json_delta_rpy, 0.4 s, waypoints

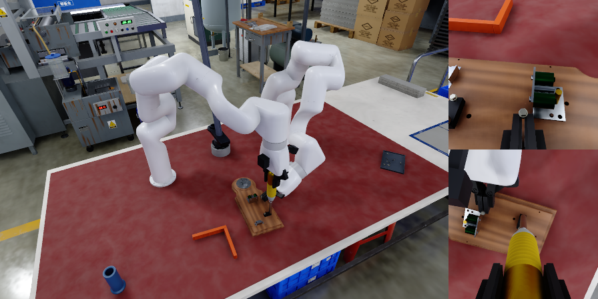R 486 -3 209, 0 0 -100, 98 18 0, 34. L 414 27 40, 0 -88 -47, -100 0 0, 2. Camera 1057 -404 858, -74 30 -60, 41 91 -6

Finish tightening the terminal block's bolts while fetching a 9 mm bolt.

{"right": {"position": {"x": -0.9, "y": -1.2, "z": 3.1}, "rotation": {"roll": 0.1, "pitch": -0.5, "yaw": 1.5}, "grip": 0.23}, "left": {"position": {"x": -0.1, "y": 0.1, "z": -2.9}, "rotation": {"roll": 0.3, "pitch": 0.1, "yaw": 0.1}, "grip": 0.00}}
